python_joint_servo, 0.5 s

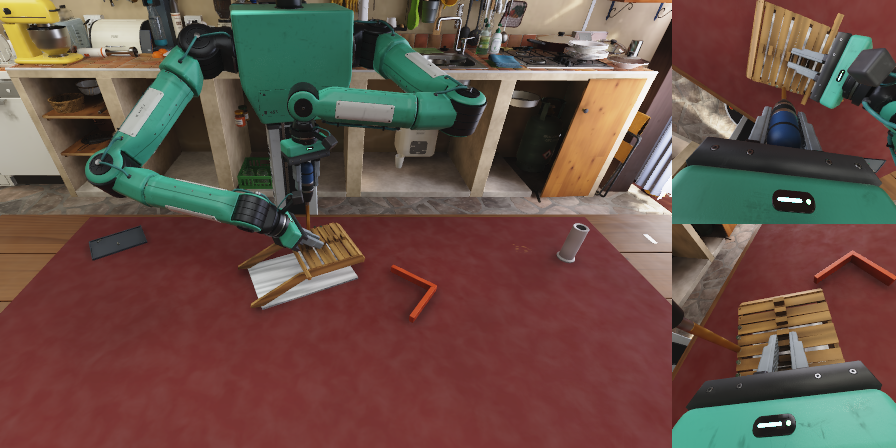R joints 46 40 -72 104 -87 52 -55, 476 -27 99, -13 74 -66, 98 17 0, 17. L joints 78 15 -87 117 -100 95 118, 404 -33 237, 0 -1 -100, 29 -96 1, 36. Torso joints 694. Base. Camera 1194 -165 700, -77 21 -60, 25 97 1
right.servo_j([0.794, 0.694, -1.254, 1.817, -1.526, 0.905, -0.952])
right.gripper.move(0.017)
left.servo_j([1.365, 0.262, -1.511, 2.041, -1.742, 1.662, 2.058])
left.gripper.move(0.036)
torso.move(0.694)
base.move(0.000, 0.000, 0.000)

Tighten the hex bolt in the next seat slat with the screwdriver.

right.servo_j([0.789, 0.691, -1.262, 1.810, -1.534, 0.904, -0.951])
right.gripper.move(0.000)
left.servo_j([1.357, 0.263, -1.518, 2.037, -1.752, 1.656, 2.053])
left.gripper.move(0.026)
